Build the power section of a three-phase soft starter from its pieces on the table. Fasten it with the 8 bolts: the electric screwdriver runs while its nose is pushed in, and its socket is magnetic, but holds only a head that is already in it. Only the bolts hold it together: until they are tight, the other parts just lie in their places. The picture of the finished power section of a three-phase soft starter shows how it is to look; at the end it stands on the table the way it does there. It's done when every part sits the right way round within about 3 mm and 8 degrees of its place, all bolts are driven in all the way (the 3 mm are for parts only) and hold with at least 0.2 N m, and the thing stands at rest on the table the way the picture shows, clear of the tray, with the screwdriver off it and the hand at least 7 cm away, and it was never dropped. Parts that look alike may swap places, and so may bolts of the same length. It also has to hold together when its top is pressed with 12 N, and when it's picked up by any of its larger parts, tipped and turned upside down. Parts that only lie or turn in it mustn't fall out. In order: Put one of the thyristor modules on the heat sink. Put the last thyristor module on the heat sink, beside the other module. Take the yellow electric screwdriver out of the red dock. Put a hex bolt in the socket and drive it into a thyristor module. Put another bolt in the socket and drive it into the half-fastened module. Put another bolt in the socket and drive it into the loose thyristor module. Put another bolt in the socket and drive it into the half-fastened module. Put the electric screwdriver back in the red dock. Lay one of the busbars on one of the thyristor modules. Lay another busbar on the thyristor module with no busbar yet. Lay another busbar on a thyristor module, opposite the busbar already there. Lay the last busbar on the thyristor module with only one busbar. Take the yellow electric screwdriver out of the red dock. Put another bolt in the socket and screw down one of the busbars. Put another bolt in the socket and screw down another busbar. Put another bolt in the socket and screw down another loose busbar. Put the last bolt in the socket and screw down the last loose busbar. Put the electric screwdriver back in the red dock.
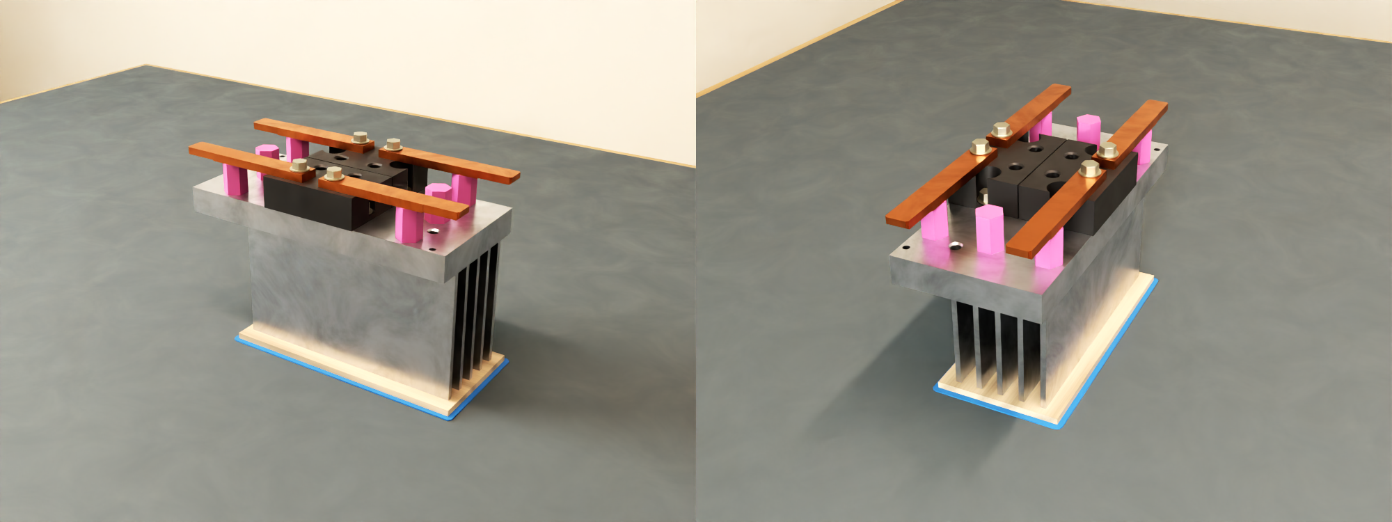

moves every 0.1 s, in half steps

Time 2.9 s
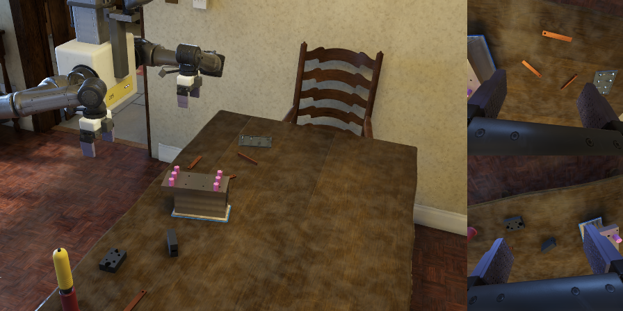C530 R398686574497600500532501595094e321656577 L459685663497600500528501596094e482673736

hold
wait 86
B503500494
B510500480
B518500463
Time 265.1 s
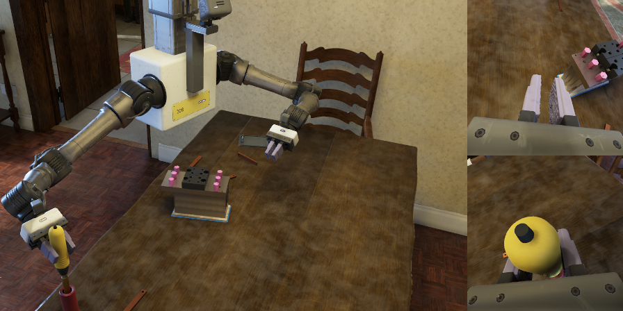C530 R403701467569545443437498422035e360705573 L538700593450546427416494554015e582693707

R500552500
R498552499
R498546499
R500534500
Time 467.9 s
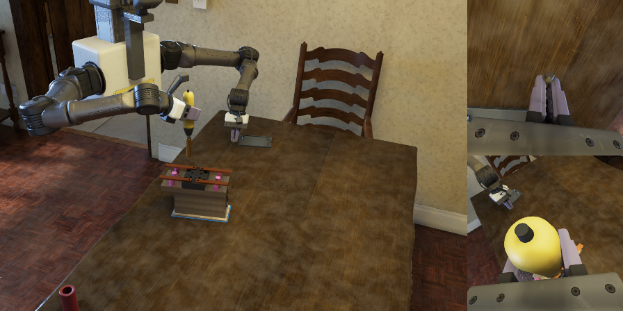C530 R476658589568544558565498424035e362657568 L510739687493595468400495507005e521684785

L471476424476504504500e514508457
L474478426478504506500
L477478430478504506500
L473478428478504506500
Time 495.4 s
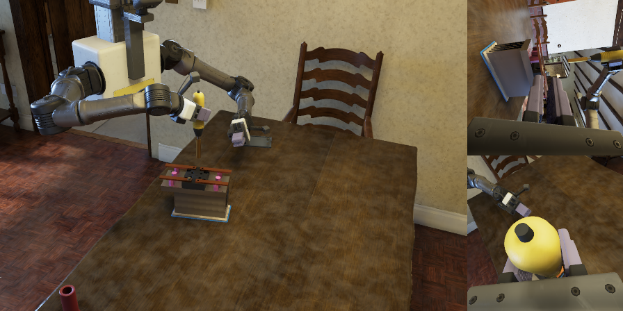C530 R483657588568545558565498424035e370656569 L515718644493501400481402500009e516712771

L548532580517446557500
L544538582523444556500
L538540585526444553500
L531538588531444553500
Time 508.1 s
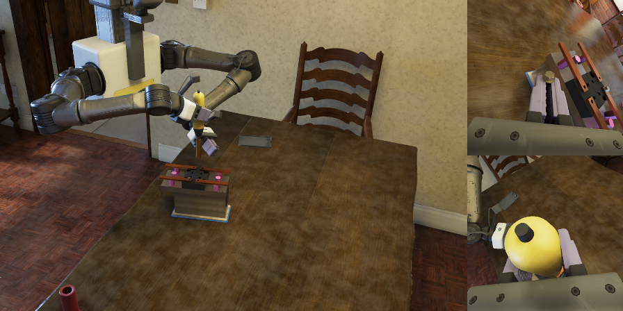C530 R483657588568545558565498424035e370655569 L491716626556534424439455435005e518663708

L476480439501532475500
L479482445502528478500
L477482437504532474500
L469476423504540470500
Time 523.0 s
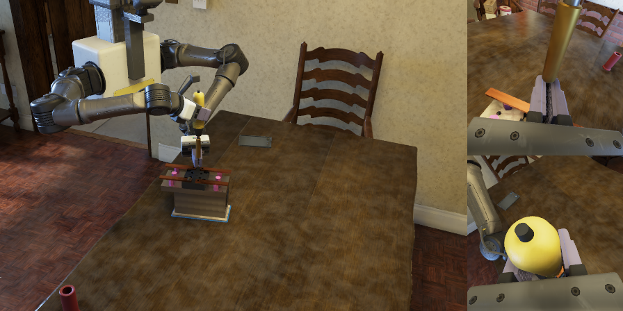C530 R483657588568544558565499424035e370655569 L479700583518516403402494481004e503651689

hold
hold
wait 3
L500502500500500500515
L500502500500500500511
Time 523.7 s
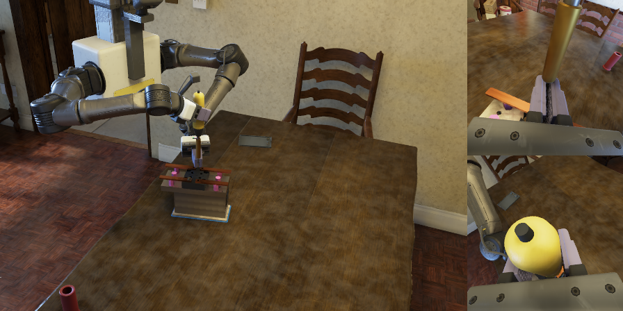C530 R483657588568544558565499424035e370655569 L479700583518516403402494481004e503651689

hold
hold
hold
hold
L501500503
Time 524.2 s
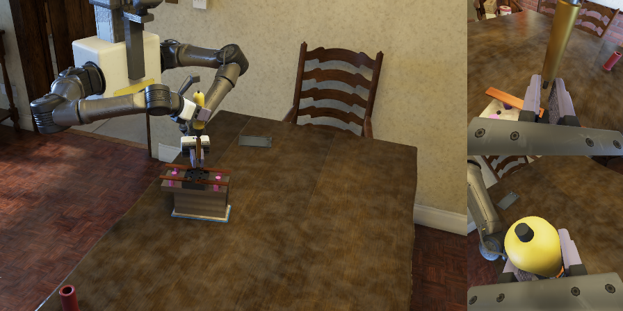C530 R483657588568545558565498424035e370655569 L479700584518516403402494481015e503652689

L497500517
R500502500 L494498534502500501500e508482514
R500516500 L492496549512500503500
R500536500 L490494555526500504500
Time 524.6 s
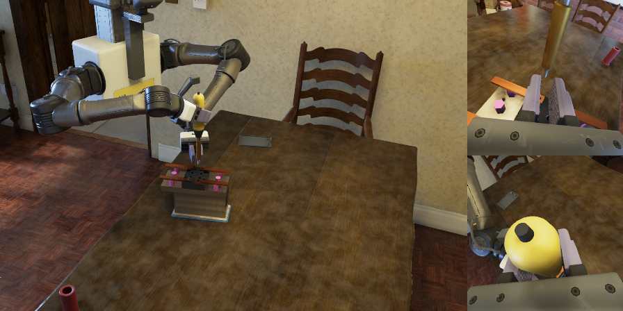C530 R483659588568545558565498424035e370655569 L478700590518519404402493481015e504648691

R498552499 L489494557534500506500
R498560499 L489494554535500507500
R498554499 L490494543531500507500
R500540500 L495494532523500504500
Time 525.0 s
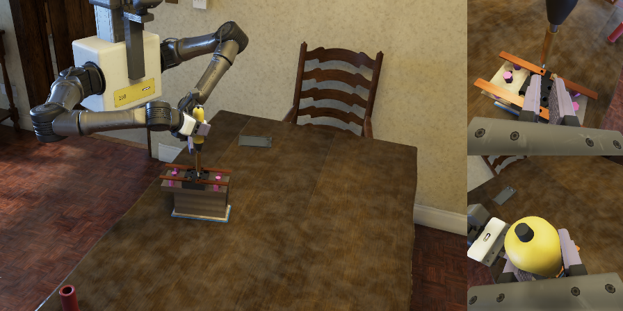C530 R483670588569544558565498424035e368661568 L476699600516541410402494479015e502632696

R500520500 L497496517512500503500
hold
R500500500
hold
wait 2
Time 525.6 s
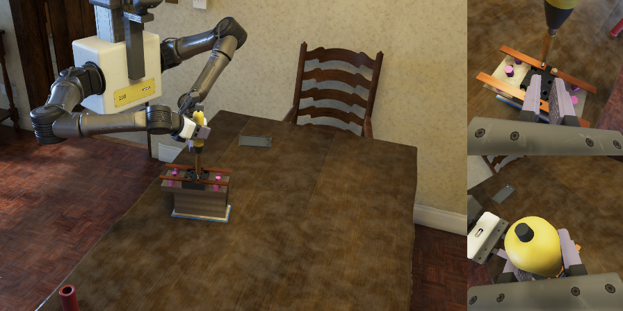C530 R483673588568544558565498424035e368663568 L476699602516546413402494479015e500628697

hold
L500500500
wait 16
R501500498
R499502497
R498504499
R498504499
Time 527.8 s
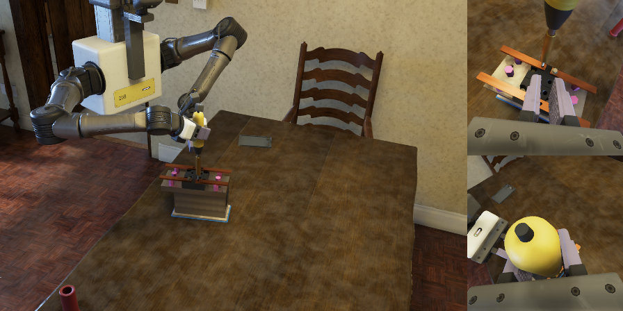C530 R483674588568544558565498424035e368663568 L476699602516546413402494479015e500628697

R501506498
R501504498
R500502500
hold
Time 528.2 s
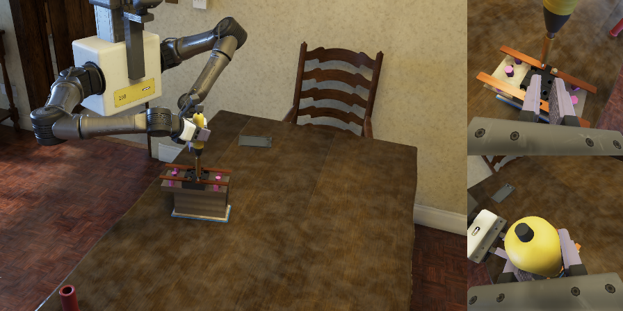C530 R483675588568544558565498424035e368664568 L476699602516546413402494479015e500628697

hold
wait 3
R500504500
R500508500
R500510500
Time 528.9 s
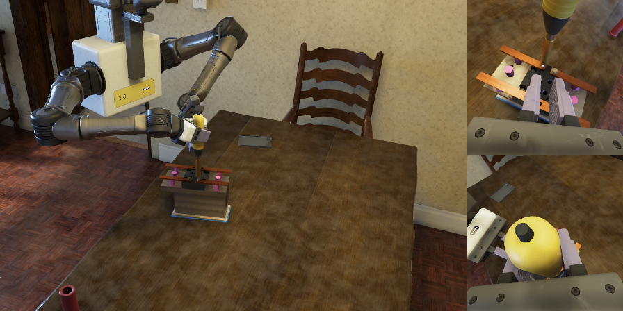C530 R483676588568545558565498424035e368664568 L476699602516546413402494479015e500628697

R501508498
R500508500
R500508500
R500508500
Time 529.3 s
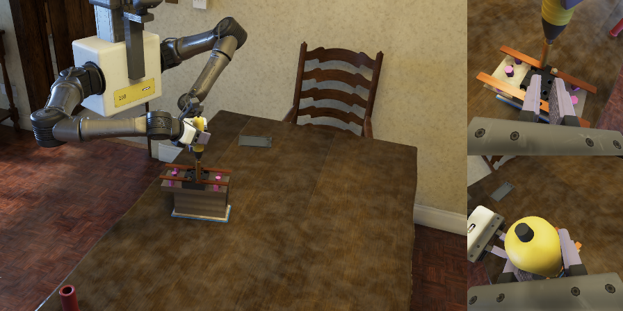C530 R483678588568545558565498424035e368665568 L476699602516546413402494479015e500628697

R500508500
R500512500
R500512500
hold
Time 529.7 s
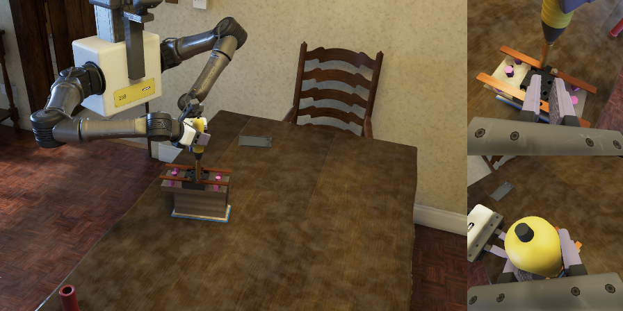C530 R483679588568544558565499424035e368666568 L476699602516546413402494479015e500628697

hold
hold
hold
hold
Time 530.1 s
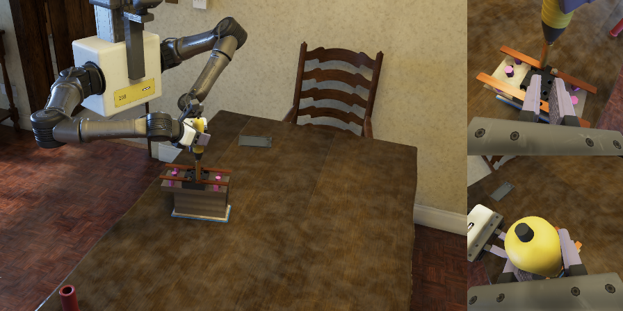C530 R483679588568544558565499424035e368666568 L476699602516546413402494479015e500628697

hold
hold
hold
hold
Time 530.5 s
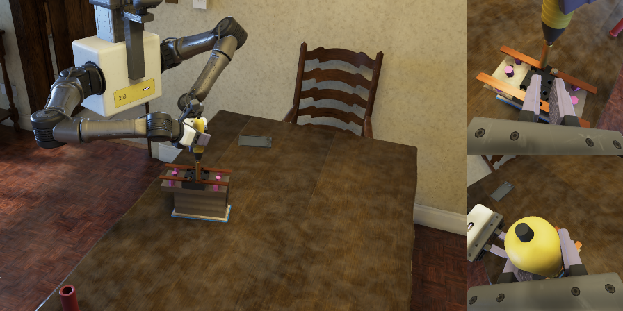C530 R483679588568544558565499424035e368666568 L476699602516546413402494479015e500628697

R500508500
hold
R500510500
hold
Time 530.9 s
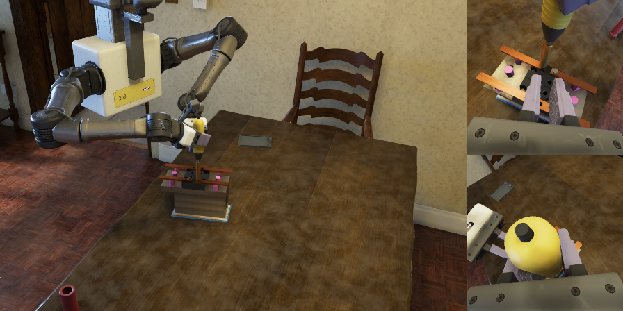C530 R483679588568544558565499424035e368666568 L476699602516546413402494479015e500628697

hold
hold
R500510500
hold
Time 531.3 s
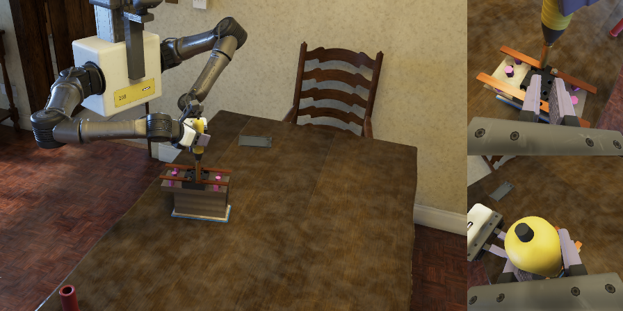C530 R483679588568544558565499424035e368666568 L476699602516546413402494479015e500628697

R500510500
R500510500
hold
R500510500
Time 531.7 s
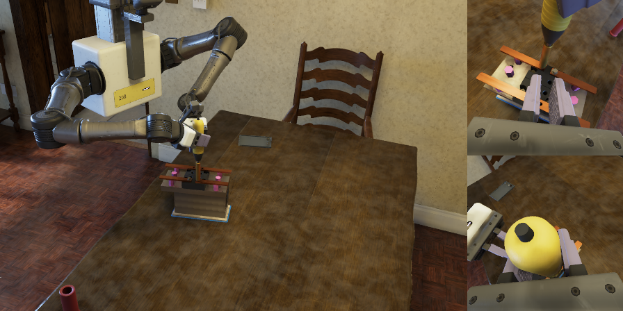C530 R483680588568544558565499424035e368666568 L476699602516546413402494479015e500628697

R500512500
hold
hold
R500510500
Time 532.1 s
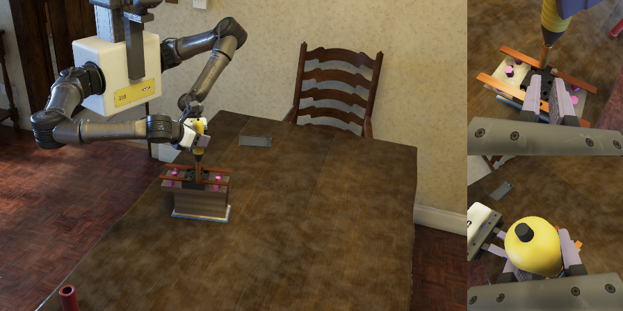C530 R483680588568544558565499424035e368667568 L476699602516546413402494479015e500628697

R500512500
hold
hold
hold
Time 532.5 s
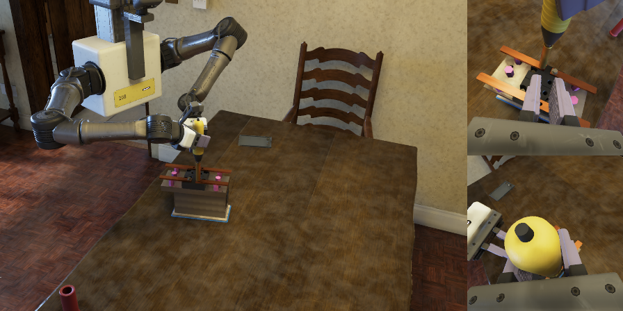C530 R483681588568544558565499424035e368667568 L476699602516546413402494479015e500628697

hold
R500510500
hold
hold
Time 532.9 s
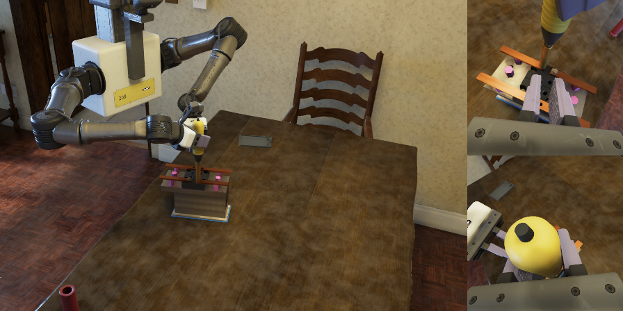C530 R483681588568544558565499424035e368667568 L476699602516546413402494479015e500628697

hold
hold
hold
hold
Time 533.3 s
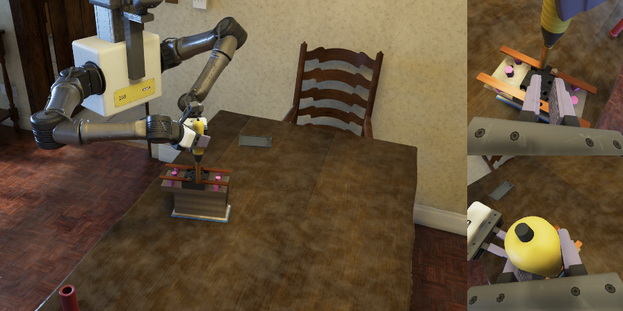C530 R483681588568544558565499424035e368667568 L476699602516546413402494479015e500628697

hold
hold
R500506500
R500496500
